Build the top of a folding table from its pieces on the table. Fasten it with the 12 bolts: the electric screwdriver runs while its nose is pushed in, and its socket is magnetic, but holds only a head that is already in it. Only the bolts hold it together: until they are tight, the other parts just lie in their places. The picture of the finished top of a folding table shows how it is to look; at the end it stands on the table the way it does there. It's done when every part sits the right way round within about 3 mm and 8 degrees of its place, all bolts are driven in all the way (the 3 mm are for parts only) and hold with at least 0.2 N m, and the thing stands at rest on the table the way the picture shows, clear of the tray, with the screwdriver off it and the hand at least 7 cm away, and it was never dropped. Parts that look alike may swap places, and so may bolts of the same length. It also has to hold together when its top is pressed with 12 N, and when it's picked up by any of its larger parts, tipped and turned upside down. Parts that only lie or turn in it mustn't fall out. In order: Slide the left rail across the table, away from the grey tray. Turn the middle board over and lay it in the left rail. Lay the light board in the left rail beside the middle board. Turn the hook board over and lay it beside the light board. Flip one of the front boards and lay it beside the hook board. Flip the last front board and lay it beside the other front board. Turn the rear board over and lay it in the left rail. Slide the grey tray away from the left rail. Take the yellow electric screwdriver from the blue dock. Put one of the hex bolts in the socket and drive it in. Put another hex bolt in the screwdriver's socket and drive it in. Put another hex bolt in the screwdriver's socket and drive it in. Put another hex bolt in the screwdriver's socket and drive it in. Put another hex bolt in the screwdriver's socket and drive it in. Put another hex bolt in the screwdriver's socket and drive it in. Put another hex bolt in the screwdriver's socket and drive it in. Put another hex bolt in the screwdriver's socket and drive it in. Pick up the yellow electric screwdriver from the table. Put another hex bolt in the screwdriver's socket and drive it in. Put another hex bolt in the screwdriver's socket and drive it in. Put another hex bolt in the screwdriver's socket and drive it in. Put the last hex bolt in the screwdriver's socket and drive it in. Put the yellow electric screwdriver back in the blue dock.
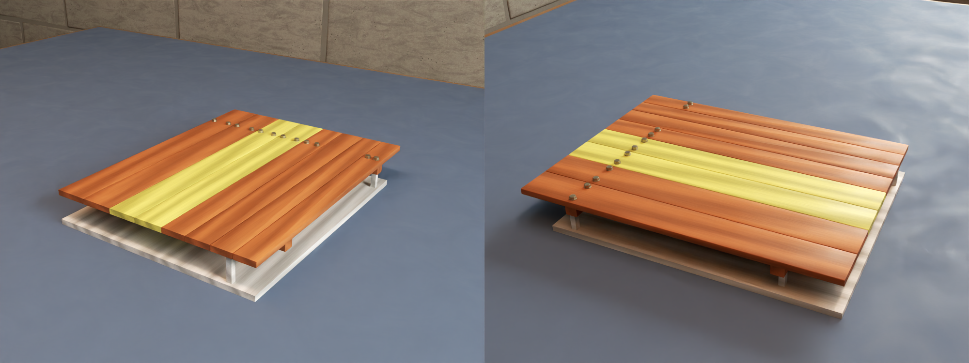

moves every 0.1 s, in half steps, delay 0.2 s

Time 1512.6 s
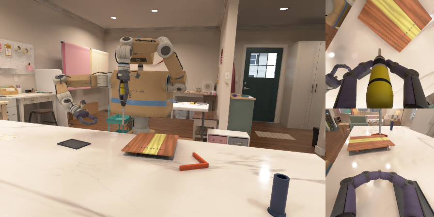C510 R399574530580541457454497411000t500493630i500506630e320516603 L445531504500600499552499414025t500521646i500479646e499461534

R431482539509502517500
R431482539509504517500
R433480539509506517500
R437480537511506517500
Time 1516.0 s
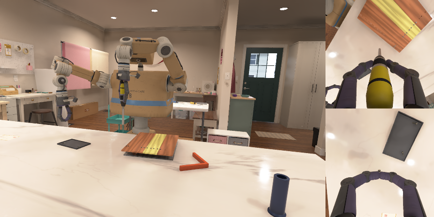C510 R358571533510599498491499400000t500493630i500505630e332487580 L445531504500600499552499415025t500521646i500479646e499461535

R529506480500468500500
R538512469498456500500
R547516460498446500500
R553518456500440500500
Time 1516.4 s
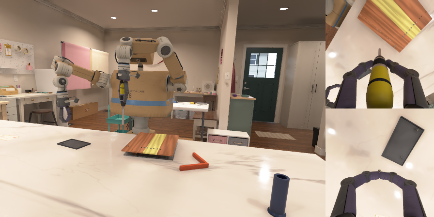C510 R361572530510599500504499400000t500493630i500505630e334487575 L445531504500600498552499415025t500521646i500479646e499461535

R555520454500434502500
R553522454498434500500e567502437
R545528461498434500500
R536534469498436500500
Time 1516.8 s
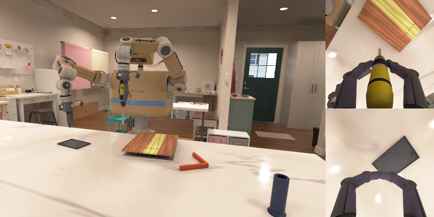C510 R370577519509600504546499411000t500493630i500505630e345488562 L445531504500600498552499414025t500521646i500479646e499461535

R529544480498440500500
R519546489498448500500e530536470
R508542497498462500500t500502498
R502534502498476500500
